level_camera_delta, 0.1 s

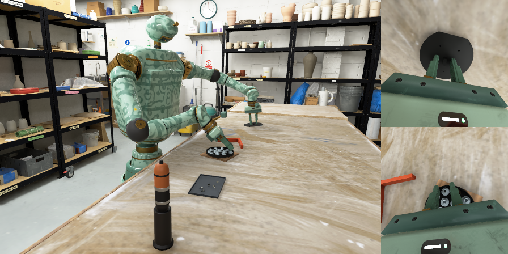R 184 343 1086, 71 71 -2, -4 0 -100, 25. L 445 363 1704, 11 99 -1, -99 11 12, 28. Base. Camera 385, 0 23 97, 100 0 0

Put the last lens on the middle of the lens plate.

R500500500500500500500 L500500500500500499472 B500500500
